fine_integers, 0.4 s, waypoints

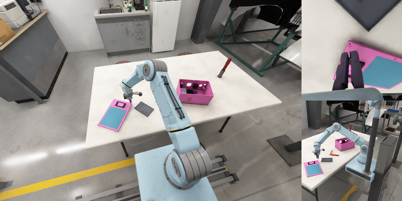R 630 183 824, 4 -1 -100, -100 -3 -4, 6. Base. Camera 14 166 1567, 61 -16 -78, -25 -97 0
63017,18311,82439,-22383,21793,-554,577,0,0,0

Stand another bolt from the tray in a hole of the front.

63028,18324,82236,-22476,21694,-553,0,2,-18,0
